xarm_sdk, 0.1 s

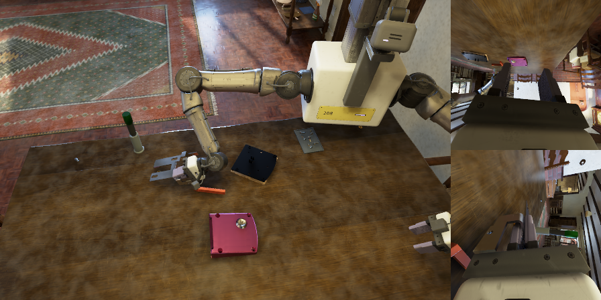R 323 -640 110, 16 -92 -36, 0 -37 93, 3. L 565 157 217, 0 -64 -77, 99 -11 9, 52. Base. Camera 986 -371 1095, -63 -7 -77, -10 100 -1
right.set_servo_cartesian([323.0, -640.4, 110.3, 111.3, -3.5, 8.5])
right.set_gripper_position(27)
left.set_servo_cartesian([564.8, 156.5, 217.2, 173.2, 39.6, 79.6])
left.set_gripper_position(468)
base.move(0.0, 0.0, 0.0)

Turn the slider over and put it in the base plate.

right.set_servo_cartesian([323.0, -640.8, 141.3, 111.0, -3.2, 8.7])
right.set_gripper_position(4)
left.set_servo_cartesian([564.8, 156.2, 217.1, 173.2, 39.6, 79.6])
